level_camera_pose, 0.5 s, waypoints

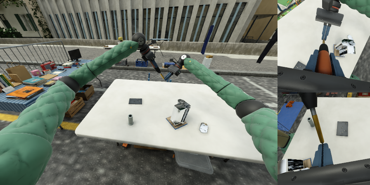R 230 353 723, -67 71 -20, -29 0 96, 2. L 121 223 690, 59 79 18, 29 0 -96, 30. Base. Camera 675, 0 56 83, 100 0 0
R557588431433571480471500596002 L530556422559579518529500404030 B500500500

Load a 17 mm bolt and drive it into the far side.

R557587431432571479471500596000 L531556422559579518529500404000
